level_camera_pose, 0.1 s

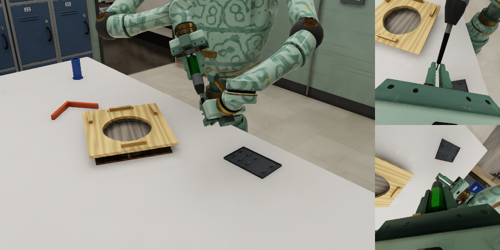R 26 402 1113, 23 77 -60, 92 -38 -14, 30. L 64 514 1014, -33 72 61, 90 5 42, 9. Base. Camera 1402, 0 46 89, 100 0 0
R507601528523577440592462486030 L516629503467572561590505542009 B500500500

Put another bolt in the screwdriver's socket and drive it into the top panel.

R506600529523577440592462486016 L517627503467572561590506542017
